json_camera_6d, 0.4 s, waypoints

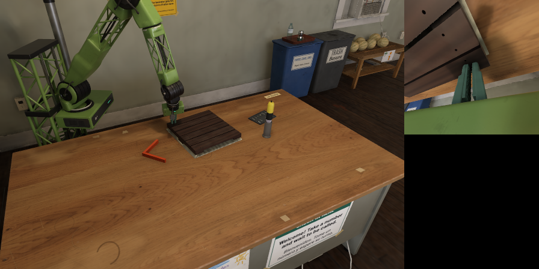R -162 -65 1593, -5 66 75, -95 19 -23, 6. Base. Camera 876, -1 -83 -56
{"arm": {"position": [-0.162, -0.065, 1.593], "rotation": [0.293, 0.731, -0.616, -0.955, 0.187, -0.232], "gripper": 0.006}, "base": [0.000, 0.000, 0.000]}

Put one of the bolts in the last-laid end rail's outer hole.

{"arm": {"position": [-0.162, -0.065, 1.593], "rotation": [0.293, 0.730, -0.617, -0.954, 0.185, -0.234], "gripper": 0.020}, "base": [0.000, 0.000, 0.000]}
